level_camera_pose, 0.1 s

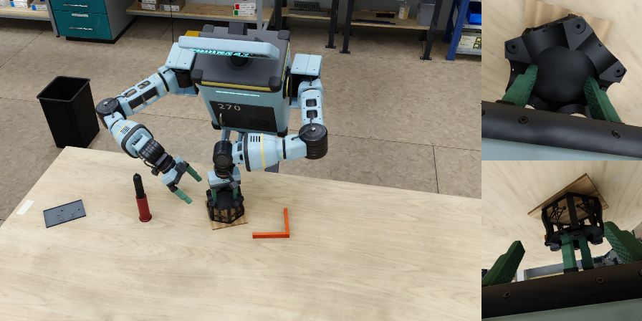R -207 1223 1327, 65 74 -15, 23 0 97, 110. L -94 1258 1319, -2 100 3, -97 -2 -24, 65. Base. Camera 2098, -2 64 77, 100 3 0
R448806582565574485523500597110 L476814580498600503403498476065 B500500500

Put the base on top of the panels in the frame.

L477815580499600501403500476090
